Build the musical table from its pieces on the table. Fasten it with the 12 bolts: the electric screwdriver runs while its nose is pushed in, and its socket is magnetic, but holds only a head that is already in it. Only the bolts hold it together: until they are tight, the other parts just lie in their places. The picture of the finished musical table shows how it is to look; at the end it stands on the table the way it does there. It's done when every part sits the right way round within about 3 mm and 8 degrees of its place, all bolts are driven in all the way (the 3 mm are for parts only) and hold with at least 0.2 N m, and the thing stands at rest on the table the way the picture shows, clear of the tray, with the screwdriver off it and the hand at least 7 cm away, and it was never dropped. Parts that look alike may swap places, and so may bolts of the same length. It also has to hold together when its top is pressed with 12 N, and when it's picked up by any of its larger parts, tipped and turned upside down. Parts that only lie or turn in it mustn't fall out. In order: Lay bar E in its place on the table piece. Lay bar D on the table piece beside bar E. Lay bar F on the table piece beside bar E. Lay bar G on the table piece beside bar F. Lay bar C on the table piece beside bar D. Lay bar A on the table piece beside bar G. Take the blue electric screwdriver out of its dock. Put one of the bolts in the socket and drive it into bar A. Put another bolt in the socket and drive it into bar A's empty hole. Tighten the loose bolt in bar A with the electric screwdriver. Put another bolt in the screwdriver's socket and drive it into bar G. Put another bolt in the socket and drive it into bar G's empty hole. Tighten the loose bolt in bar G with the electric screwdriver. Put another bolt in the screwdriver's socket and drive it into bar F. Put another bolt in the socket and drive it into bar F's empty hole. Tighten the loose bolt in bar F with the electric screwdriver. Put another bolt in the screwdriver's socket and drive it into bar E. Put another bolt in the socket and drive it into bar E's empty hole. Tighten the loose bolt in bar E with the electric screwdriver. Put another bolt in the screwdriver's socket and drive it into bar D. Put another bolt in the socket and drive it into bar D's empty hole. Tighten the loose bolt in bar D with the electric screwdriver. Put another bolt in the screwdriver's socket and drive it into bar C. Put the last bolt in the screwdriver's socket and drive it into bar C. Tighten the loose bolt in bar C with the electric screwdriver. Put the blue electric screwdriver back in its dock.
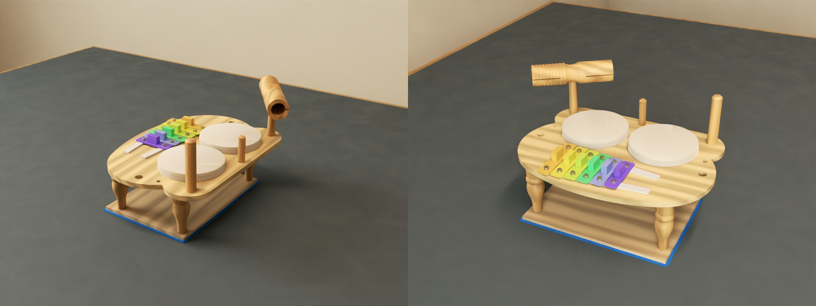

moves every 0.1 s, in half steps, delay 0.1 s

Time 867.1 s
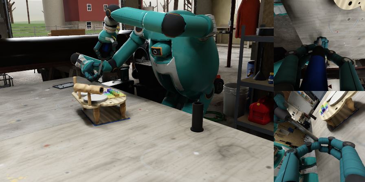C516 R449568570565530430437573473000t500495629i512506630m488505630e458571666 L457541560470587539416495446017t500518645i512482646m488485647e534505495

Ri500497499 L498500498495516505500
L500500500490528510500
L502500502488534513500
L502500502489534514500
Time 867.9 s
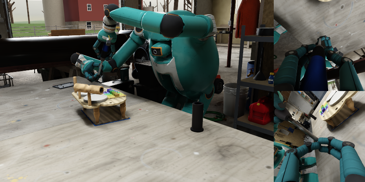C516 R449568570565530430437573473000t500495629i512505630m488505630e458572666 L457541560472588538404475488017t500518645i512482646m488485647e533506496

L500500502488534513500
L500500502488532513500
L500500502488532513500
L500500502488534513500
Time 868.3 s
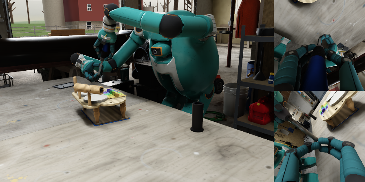C516 R449568570565530430437573473000t500495629i512505630m488505630e458572666 L457541560473589536407465514017t500518645i512482646m488485647e532506497

L500500502488534513500
L500500502488532513500
L500500502488532513500
L500500500488534513500
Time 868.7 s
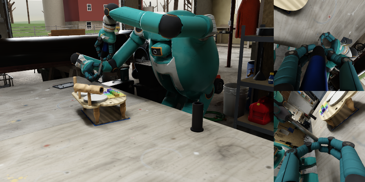C516 R449568570565530430437573473000t500495629i512505630m488505630e458571666 L457541561473590535418459540017t500518645i512482646m488485647e532506497

L500500500488534513500
L500500502490530510500
L500500502495518505500
hold
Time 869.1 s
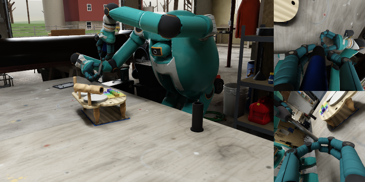C516 R449568570565530430437573473000t500495629i512505630m488505630e458572666 L457541561473590534431457559017t500518645i512482646m488485647e531506497

hold
hold
Le495530505
hold
hold
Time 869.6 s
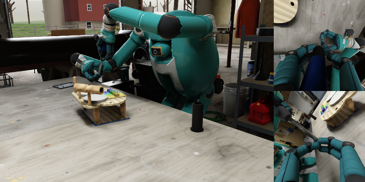C516 R449568570565530430437573473000t500495629i512505630m488505630e458571666 L457541561473590534432457559017t500518645i512482646m488485647e531510498

hold
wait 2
L502498500
L502496498
Ri500498499 L504492497
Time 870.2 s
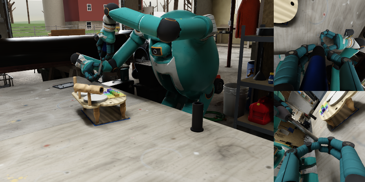C516 R449568570565530430437573473000t500495629i512505630m488505630e458571666 L457541561473590534431457559017t500518645i512482646m488485647e531510498

L503490495500500500500
L503486495
L505482495
L505486495
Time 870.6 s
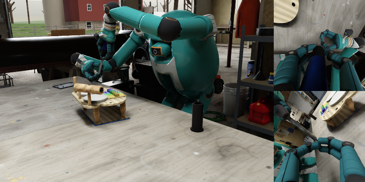C516 R449568570565530430437573473000t500495629i512503630m488505630e458571666 L458539560473590534431457559017t500518645i512482646m488485647e531508497

L504492497
hold
hold
hold
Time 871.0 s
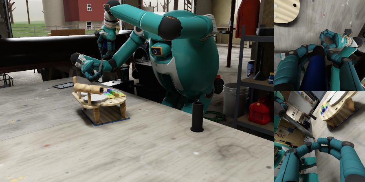C516 R449568570565530430437573473000t500495629i512503630m488505630e458571666 L459537559473590534431457559017t500518645i512482646m488485647e532508497

hold
hold
hold
hold
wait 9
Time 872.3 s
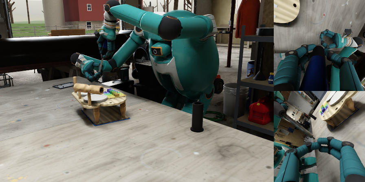C516 R449568570565530430437573473000t500495629i512503630m488505630e458571666 L459537559473590534431457559017t500518645i512482646m488485647e532508497

hold
hold
hold
hold
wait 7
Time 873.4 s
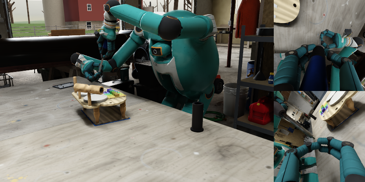C516 R449568570565530430437573473000t500495629i512503630m488505630e458571666 L459537559473590534431457559017t500518645i512482646m488485647e532508497

hold
hold
hold
hold
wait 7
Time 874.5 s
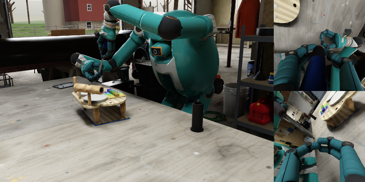C516 R449568570565530430437573473000t500495629i512503630m488505630e458571666 L459537559473590534431457559017t500518645i512482646m488485647e532508497

hold
hold
hold
hold
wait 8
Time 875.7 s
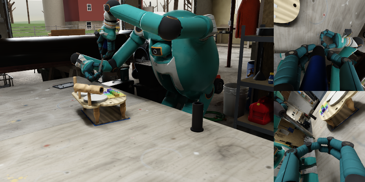C516 R449568570565530430437573473000t500495629i512503630m488505630e458571666 L459537559473590534431457559017t500518645i512482646m488485647e532508497

hold
hold
hold
hold
hold
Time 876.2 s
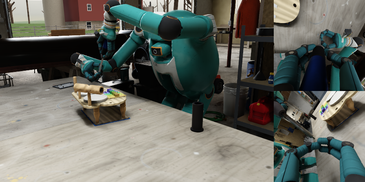C516 R449568570565530430437573473000t500495629i512503630m488505630e458571666 L459537559473590534431457559017t500518645i512482646m488485647e532508497

hold
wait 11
L502498498
L503496495500498500500
L504494489500496498500
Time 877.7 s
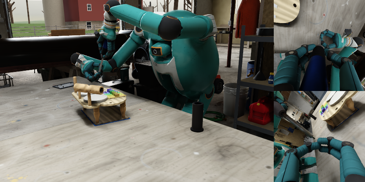C516 R449568570565530430437573473000t500495629i512503630m488505630e458571666 L459537559473590534431457559017t500518645i512482646m488485647e532508497

R498500502 L506494476498494492500
R493496507 L505494464496490489500
R482492520502500502500 L506498456494486489500
R468492535505500507500 L507500452494486489500
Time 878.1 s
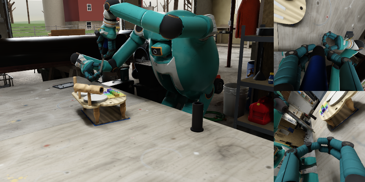C516 R447567572565531430437573474000t500495629i512503630m488505630e457570667 L460537552477593530424464554017t500518645i512482646m488485647e533506496

R451500550509498515500 L509500451495486487500
R439508561514496522500 L509498453495486487500
R432514567518496527500 L507498454493486487500
R430516569520496529500 L507500452493486487500
